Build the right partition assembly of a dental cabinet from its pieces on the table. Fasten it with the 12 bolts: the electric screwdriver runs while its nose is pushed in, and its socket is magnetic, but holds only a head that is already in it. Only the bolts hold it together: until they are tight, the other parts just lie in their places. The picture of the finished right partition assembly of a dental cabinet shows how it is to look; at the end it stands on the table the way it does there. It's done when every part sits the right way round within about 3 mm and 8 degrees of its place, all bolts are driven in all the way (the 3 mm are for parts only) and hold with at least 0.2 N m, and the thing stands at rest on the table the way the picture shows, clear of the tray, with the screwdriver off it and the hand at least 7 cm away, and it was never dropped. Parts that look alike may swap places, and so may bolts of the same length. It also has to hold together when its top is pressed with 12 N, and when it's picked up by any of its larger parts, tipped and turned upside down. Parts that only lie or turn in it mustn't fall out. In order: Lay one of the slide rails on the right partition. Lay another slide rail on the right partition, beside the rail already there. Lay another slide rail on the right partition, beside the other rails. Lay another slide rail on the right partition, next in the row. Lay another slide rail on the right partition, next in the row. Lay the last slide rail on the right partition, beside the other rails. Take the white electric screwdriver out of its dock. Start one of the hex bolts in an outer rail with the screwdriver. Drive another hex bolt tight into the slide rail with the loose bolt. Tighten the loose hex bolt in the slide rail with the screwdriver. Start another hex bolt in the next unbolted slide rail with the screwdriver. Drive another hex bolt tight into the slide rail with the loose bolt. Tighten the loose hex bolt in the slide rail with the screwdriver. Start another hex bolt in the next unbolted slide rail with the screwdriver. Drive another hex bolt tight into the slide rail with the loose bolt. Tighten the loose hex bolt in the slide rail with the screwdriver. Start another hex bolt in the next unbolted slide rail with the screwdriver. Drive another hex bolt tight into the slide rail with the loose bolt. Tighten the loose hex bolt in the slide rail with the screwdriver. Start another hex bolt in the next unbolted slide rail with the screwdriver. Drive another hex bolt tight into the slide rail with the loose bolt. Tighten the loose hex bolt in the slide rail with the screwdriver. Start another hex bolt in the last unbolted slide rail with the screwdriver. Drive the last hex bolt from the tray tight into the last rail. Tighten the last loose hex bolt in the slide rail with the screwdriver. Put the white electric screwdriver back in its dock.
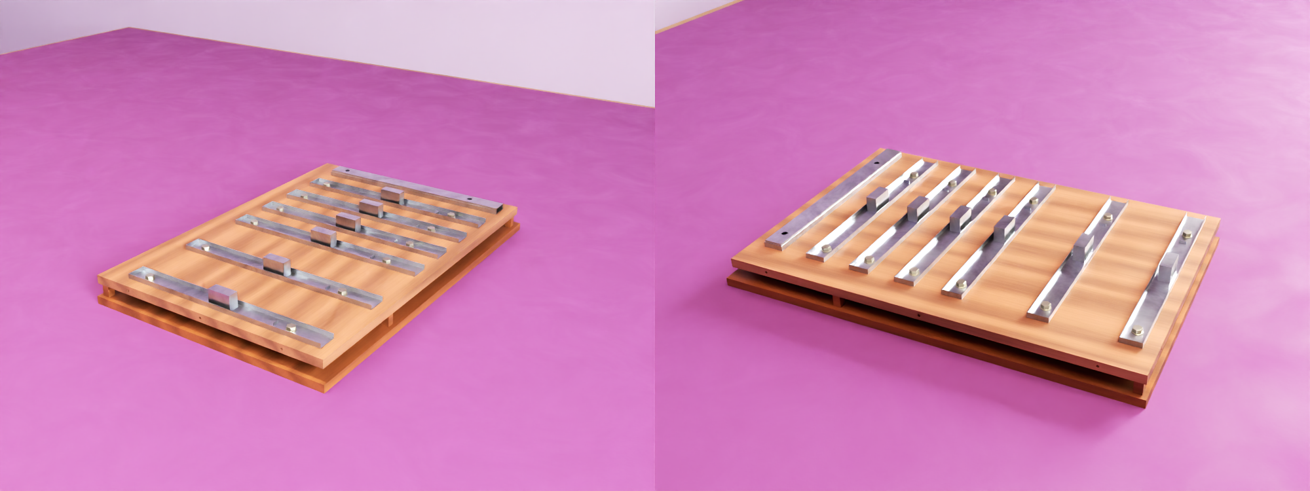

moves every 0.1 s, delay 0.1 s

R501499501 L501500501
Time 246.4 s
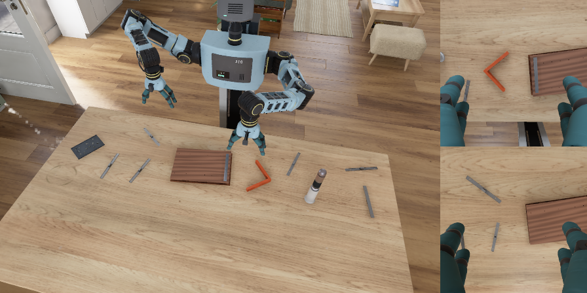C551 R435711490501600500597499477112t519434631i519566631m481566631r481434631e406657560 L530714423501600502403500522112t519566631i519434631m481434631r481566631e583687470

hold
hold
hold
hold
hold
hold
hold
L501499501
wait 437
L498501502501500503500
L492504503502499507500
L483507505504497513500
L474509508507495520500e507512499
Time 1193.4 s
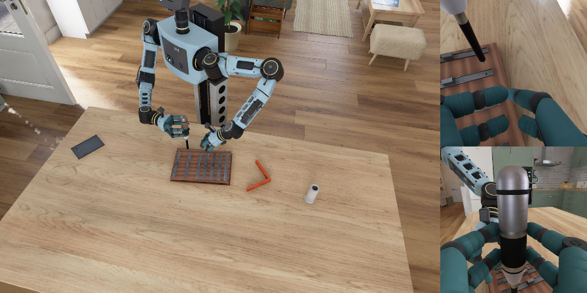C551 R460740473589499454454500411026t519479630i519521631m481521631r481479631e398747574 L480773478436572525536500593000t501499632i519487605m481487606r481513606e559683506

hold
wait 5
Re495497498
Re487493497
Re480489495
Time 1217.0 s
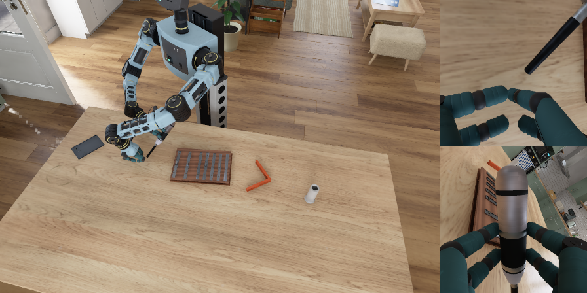C551 R431762486578522441480420444026t519478630i519520630m481521631r481479631e374746593 L402781460529596507592474471000t501499632i519487605m481487606r481513606e458708473

Ri501468483m501469485r501533483 B517474500
Ri501468483m501469485r501533483 B523466500
Ri501468483m501469485r501533483 B527459500
Ri501468483m501469485r501533483 B530453500
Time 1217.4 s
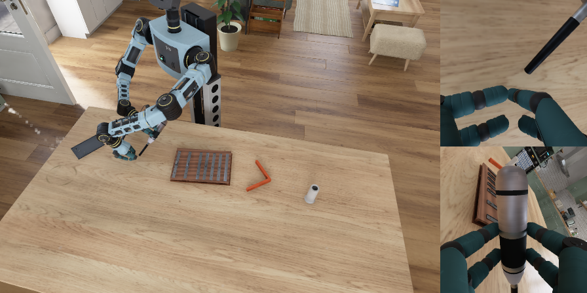C551 R418762489578522441480420444026t519478630i519520630m481521631r481479631e361746596 L389781462529596507592474471000t501499632i519487605m481487606r481513606e445708476

Ri501468483m501469485r501533483 B533449500
Ri501468483m501469485r501533483 B535446500
Ri501468483m501469485r501533483 B536445499
Ri501468483m501469485r501533483 B536445499
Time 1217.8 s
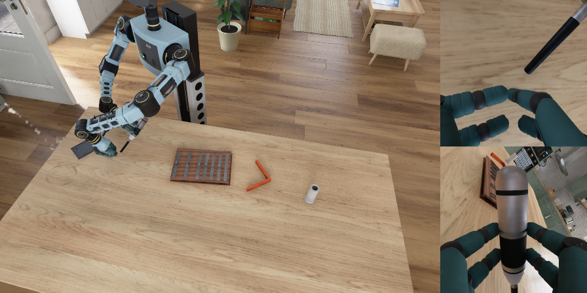C551 R393762495578522441480420444026t519478630i519520630m481521631r481479631e336746602 L363781468529596507592474471000t501499632i519487605m481487606r481513606e420708482

Ri501468483m501469485r501533483 B536446500
Ri501468483m501469485r501533483 B534449500
Ri501468483m501469485r501533483 B531454500
Ri501468483m501469485r501533483 B527459500
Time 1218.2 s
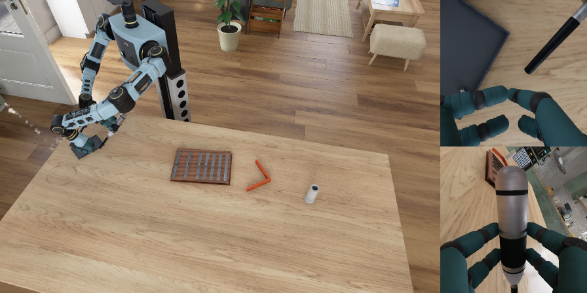C551 R364762501578522441480420444026t519478630i519520630m481521631r481479631e308746608 L335782475529596507592474471000t501499632i519487605m481487606r481513606e392708488

Ri501468483m501469485r501533483 B522466500
Ri501468483m501469485r501533483 B517473500
Ri501468483m501469485r501533483 B512481500
Ri501468483m501469485r501533483 B507490500
